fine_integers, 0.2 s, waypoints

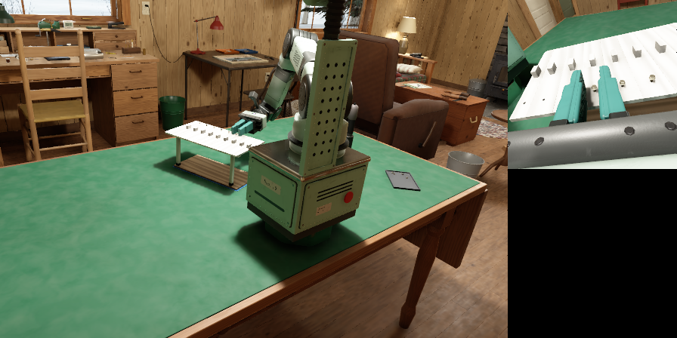R 405 -64 912, -33 93 -14, 94 33 -3, 19. Camera -661 738 1392, 69 -58 -42, -61 -79 8
40535,-6446,91233,-10567,-14551,-8748,1903

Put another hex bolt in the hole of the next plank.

40527,-6438,91260,-10567,-14551,-8741,1691
